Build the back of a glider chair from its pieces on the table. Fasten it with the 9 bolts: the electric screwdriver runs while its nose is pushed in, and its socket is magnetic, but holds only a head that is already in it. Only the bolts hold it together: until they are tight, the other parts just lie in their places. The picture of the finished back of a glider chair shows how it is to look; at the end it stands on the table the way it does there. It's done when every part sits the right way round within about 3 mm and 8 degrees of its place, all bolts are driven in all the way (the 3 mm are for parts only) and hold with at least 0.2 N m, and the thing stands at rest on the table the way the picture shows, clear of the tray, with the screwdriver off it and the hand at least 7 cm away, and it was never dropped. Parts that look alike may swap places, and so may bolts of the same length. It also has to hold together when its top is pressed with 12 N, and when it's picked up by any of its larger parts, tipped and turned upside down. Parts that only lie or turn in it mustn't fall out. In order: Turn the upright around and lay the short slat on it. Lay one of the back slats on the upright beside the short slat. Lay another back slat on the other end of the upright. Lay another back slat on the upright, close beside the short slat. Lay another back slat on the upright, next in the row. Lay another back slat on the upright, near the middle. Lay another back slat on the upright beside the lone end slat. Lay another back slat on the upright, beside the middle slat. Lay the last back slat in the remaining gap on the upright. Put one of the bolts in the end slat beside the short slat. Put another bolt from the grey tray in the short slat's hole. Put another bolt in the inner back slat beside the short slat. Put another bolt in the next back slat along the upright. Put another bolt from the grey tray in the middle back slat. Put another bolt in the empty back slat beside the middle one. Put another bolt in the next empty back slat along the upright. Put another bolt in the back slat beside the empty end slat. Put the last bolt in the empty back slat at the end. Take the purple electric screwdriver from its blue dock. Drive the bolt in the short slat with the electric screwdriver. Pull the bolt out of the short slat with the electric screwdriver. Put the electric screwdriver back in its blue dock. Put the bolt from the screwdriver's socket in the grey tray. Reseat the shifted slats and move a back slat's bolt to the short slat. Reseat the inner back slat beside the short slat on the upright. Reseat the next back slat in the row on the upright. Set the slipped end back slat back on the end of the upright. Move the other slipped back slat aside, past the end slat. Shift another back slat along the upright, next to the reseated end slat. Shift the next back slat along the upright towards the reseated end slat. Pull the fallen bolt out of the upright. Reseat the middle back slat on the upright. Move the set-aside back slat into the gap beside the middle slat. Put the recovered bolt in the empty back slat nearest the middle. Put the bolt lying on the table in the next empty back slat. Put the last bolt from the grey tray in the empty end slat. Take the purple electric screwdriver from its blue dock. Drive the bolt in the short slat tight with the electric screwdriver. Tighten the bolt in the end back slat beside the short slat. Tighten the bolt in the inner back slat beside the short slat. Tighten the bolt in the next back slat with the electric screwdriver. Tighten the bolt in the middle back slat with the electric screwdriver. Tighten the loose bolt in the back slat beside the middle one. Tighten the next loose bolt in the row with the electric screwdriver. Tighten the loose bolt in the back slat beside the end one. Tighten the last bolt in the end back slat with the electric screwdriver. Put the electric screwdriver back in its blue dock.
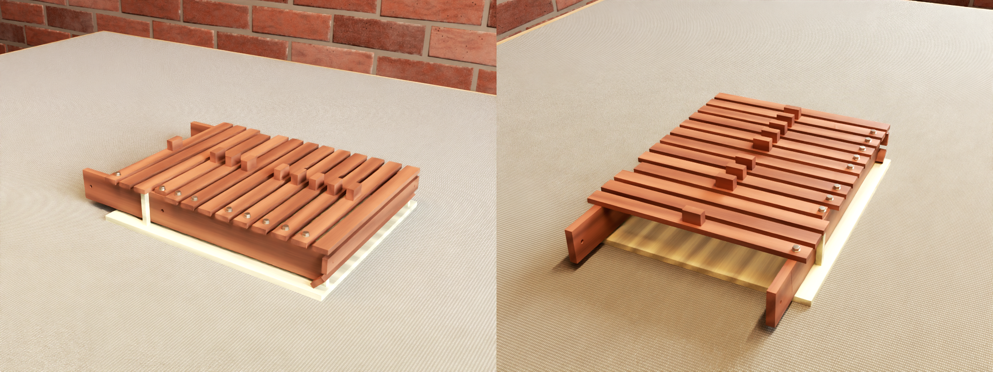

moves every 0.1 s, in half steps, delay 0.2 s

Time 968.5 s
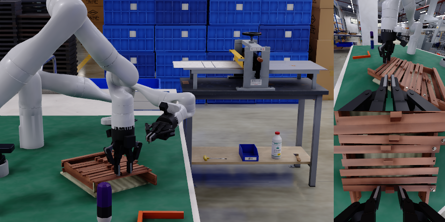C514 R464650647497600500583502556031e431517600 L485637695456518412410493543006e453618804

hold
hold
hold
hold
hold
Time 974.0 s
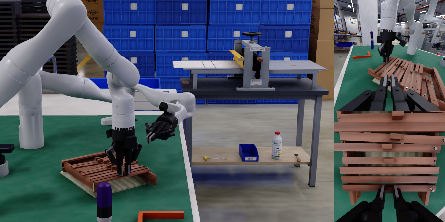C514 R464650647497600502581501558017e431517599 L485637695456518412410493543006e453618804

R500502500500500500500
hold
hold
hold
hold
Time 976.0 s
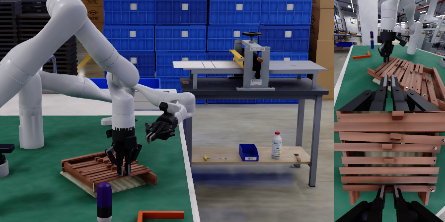C514 R464650647497600502581501558017e432517599 L485637695456518412410493543006e453618804

hold
hold
hold
hold
hold
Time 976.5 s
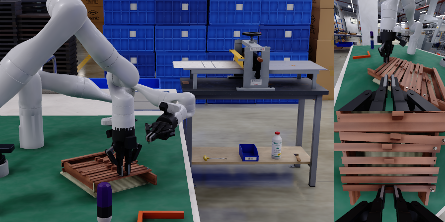C514 R464650647497600502581501558017e432517599 L485637695456518412410493543006e453618804

hold
hold
hold
hold
hold
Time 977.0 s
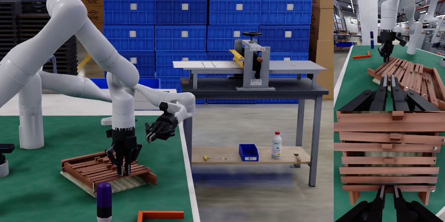C514 R464650647497600502581501558017e432517599 L485637695456518412410493543006e453618804

hold
hold
hold
hold
hold
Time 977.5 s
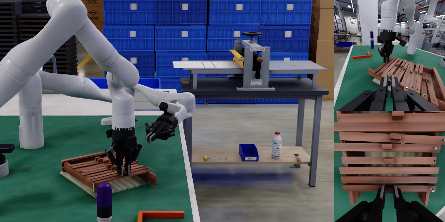C514 R464650647497600502581501558017e432517599 L485637695456518412410493543006e453618804

hold
hold
hold
hold
hold
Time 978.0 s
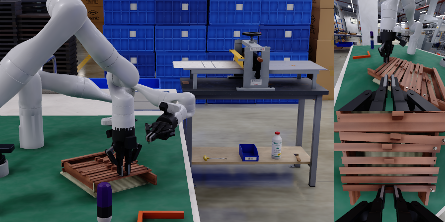C514 R464650647497600502581501558017e432517599 L485637695456518412410493543006e453618804

hold
hold
hold
hold
hold
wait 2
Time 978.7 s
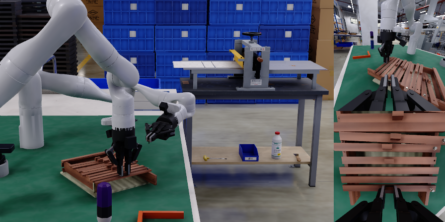C514 R464650647497600502581501558017e432517599 L485637695456518412410493543006e453618804

hold
hold
hold
hold
hold
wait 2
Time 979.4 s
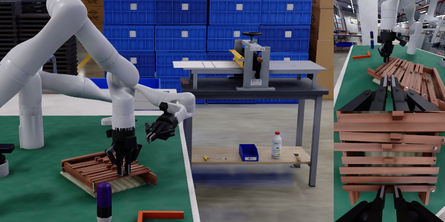C514 R464650647497600502581501558017e432517599 L485637695456518412410493543006e453618804

hold
hold
hold
hold
hold
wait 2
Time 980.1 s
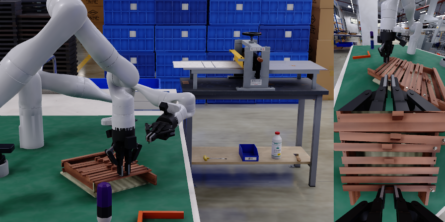C514 R464650647497600502581501558017e432517599 L485637695456518412410493543006e453618804

hold
hold
hold
hold
hold
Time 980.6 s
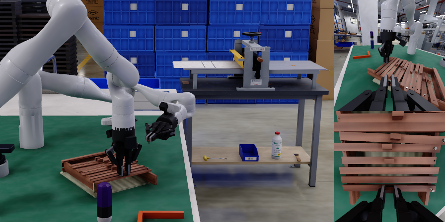C514 R464650647497600502581501558017e432517599 L485637695456518412410493543006e453618804

hold
hold
hold
hold
hold
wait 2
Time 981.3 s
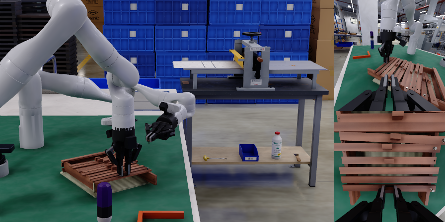C514 R464650647497600502581501558017e432517599 L485637695456518412410493543006e453618804

hold
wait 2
R500502500500500500515
R500502500500500500511
hold
hold
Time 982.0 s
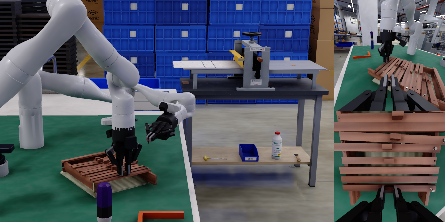C514 R464650647497600502581501558025e432517599 L485637695456518412410493543006e453618804

R500496500
R498480500
R497462505 L497500496
R490452517 L492508483
R478456529 L483516466
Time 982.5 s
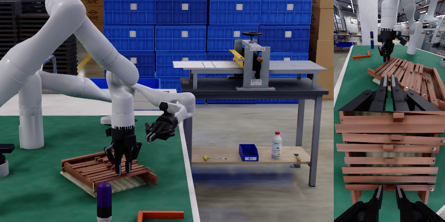C514 R464648647497600502581501558028e431516598 L485637695456518412410493543006e453618804

R468472543 L475524453
R462486548498502500500 L472528447498498500500
R459494550 L472530447
R462492548 L475530451
R471494536 L480526460500500500500
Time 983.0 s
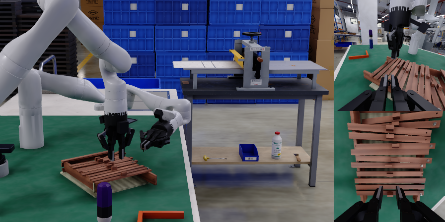C514 R458640655497600502582502558028e425512602 L480641686456518412410493543006e453621802

R480496527 L486522472
R488498516 L492514483
L497506492
R498500502
L500500500
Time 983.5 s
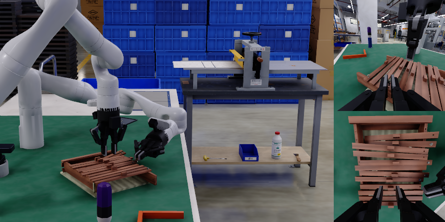C514 R451638664497600501582502558028e423511609 L475648676456517412410493543006e453626798

L500500500
hold
R500500500500502500500
hold
hold
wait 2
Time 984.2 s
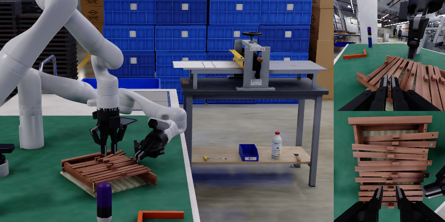C514 R450638664497600501582502557028e423511609 L475648676456517412410493543006e453626798

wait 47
L500504500
L502508502
L502510502
L500506500
L500504500
L500504500
L500504500
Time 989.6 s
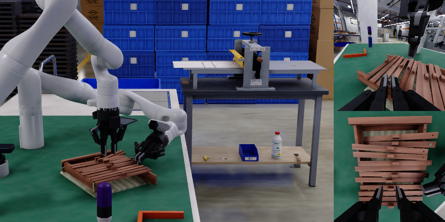C514 R450638664497600501582502557028e423510609 L475649676457517412410493543006e453627798

L500502500
hold
L500502502
hold
L498502502
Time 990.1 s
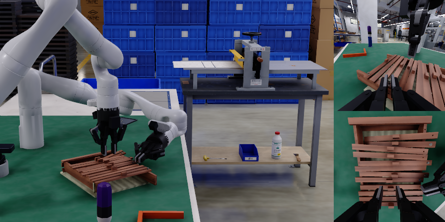C514 R450638664497600501582502557028e423510609 L475650676456517412410493543006e453627798

hold
L498502500
hold
L498502498
L500502498
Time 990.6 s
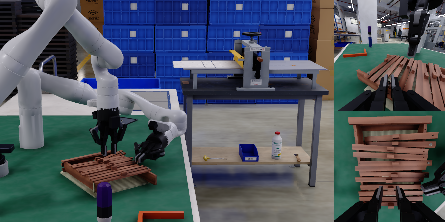C514 R450638664497600501582502557028e423510609 L475650676457517412410493543006e453627798

L502502498
hold
hold
hold
L500504498
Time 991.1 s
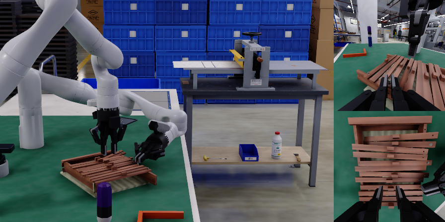C514 R450638664497600501582502557028e423510609 L475650676456517412410493543006e453627798

L500506498
L500508498
hold
hold
hold
hold
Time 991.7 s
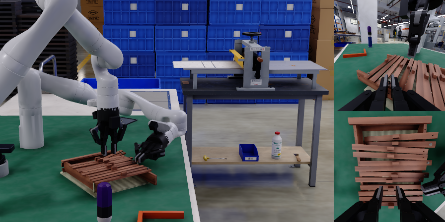C514 R450638664497600501582502557028e423510609 L475650676456517412410493543006e453627797

hold
hold
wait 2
L500506498
L500500498
L500494498
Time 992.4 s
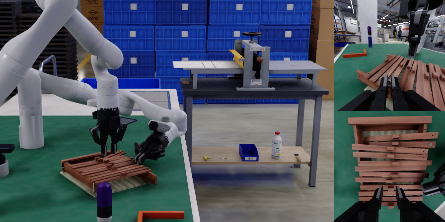C514 R450638664497600501582502557028e423510609 L475650676456517412410493543006e453628797

L498490500
L498488500
L500492502
L498494500
hold
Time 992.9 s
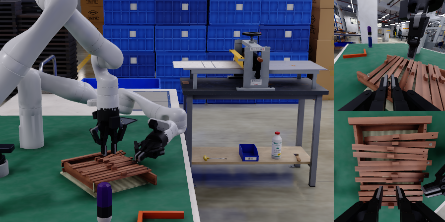C514 R450638664497600501582502557028e423510609 L475649676457518412410493543006e453626798

hold
hold
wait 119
L502504500
L502508500
L502510500
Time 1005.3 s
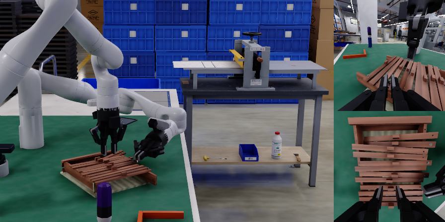C514 R450638664497600501582502557028e423510609 L475648676456517412410493543006e453626798

L500508500
L500504500
L500504500
hold
L502500500
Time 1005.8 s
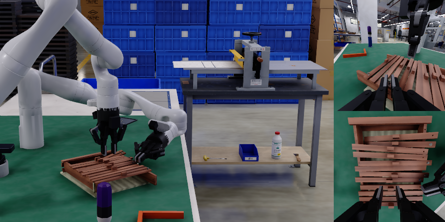C514 R450638664497600501582502557028e423510609 L475650676456517412410493543006e453627798

L502500502
hold
L498500502
hold
L498498500
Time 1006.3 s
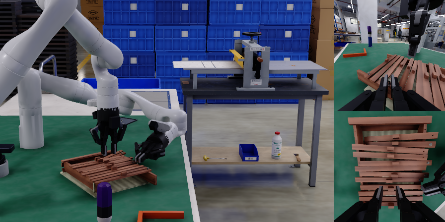C514 R450638664497600501582502557028e423510609 L475650676456517412410493543006e453627798

L498498498
L499500496
hold
L502500498
L504500499
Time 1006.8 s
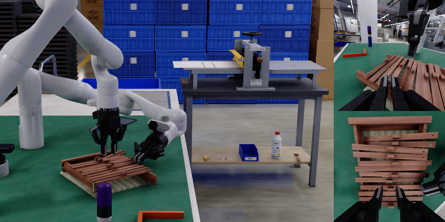C514 R450638664497600501582502557028e423510609 L475650676457517412410493543006e453627798

hold
hold
L498500502
L498504502
L498506500
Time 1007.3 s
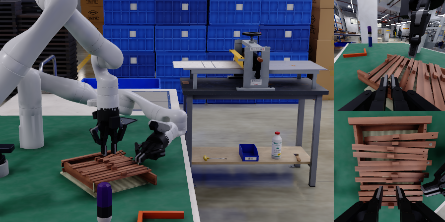C514 R450638664497600501582502557028e423510609 L476650676456517412410493543006e453627797

L500508500
hold
hold
hold
hold
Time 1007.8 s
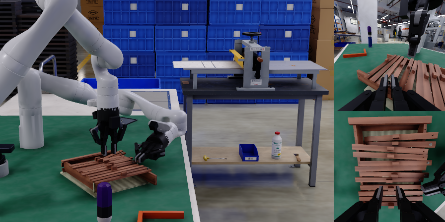C514 R450638664497600501582502557028e423510609 L475650676456517412410493543006e453627797

hold
hold
hold
hold
L498506500
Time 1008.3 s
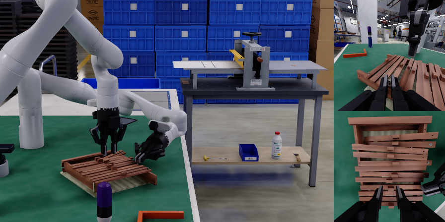C514 R450638664497600501582502557028e423510609 L475650676456517412410493543006e453627797

L498500500
L498494500
L500490500
L500490500
L500492500
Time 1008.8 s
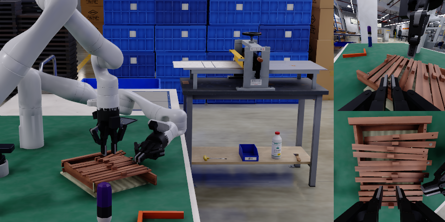C514 R450638664497600501582502557028e423510609 L475649676456517412410493543006e453627798

L498496500
hold
hold
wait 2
L500500500
hold
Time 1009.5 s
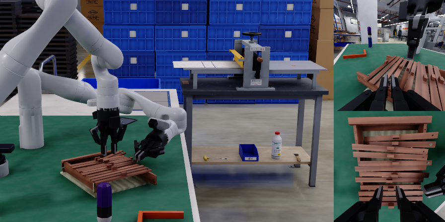C514 R450638664497600501582502557028e423510609 L475648676456517412410493543006e453626798

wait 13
L502502500
L502506500
L502508498
L500508498
L500506498
hold
L502502500
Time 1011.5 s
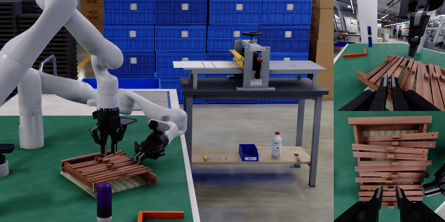C514 R450638664497600501582502557028e423510609 L475649676456517412410493543006e453627798

L502500502
L500498502
L496498503
L496500501
hold
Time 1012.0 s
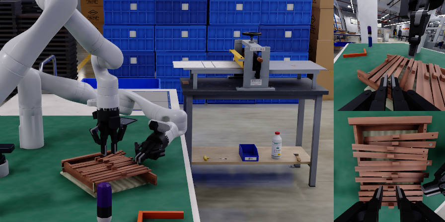C514 R450638664497600501582502557028e423510609 L475650676456517412410493543006e453627798

hold
L500500498
hold
L502500498
L504500499
hold
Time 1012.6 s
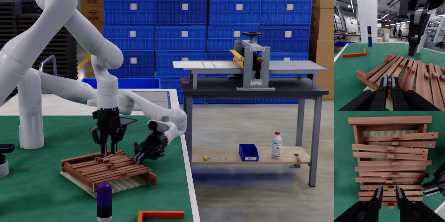C514 R450638664497600501582502557028e423510609 L475650676456517412410493543006e453627798

L500500502
L498502502
L498504502
L500504500
L500506500
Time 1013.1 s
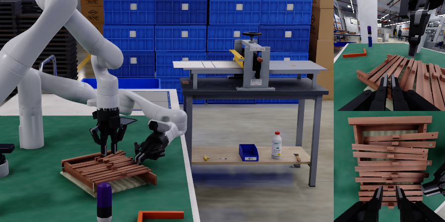C514 R450638664497600501582502557028e423510609 L475650676456517412410493543006e453627798

L500508500
hold
hold
hold
hold
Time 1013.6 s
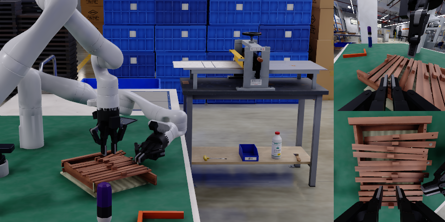C514 R450638664497600501582502557028e423510609 L475650676456517412410493543006e453627798

hold
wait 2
L500502500
L500496500
L500492500
L500488500
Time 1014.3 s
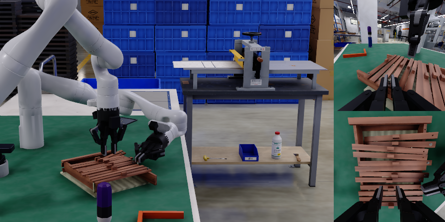C514 R450638664497600501582502557028e423510609 L475650676456517412410493543006e453627798

L500490502
L498492502
hold
hold
hold
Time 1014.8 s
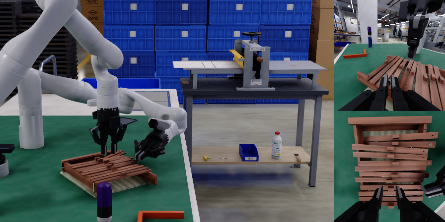C514 R450638664497600501582502557028e423510609 L475648677457517412410493543006e453626799

hold
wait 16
L502504500
L502508498e499512494
L500510498
L498508498
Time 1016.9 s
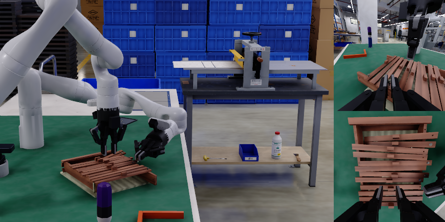C514 R450638664497600501582502557028e423510609 L475648677457517412410493543006e453626798

L500504500
L500504500
L502504500
hold
hold
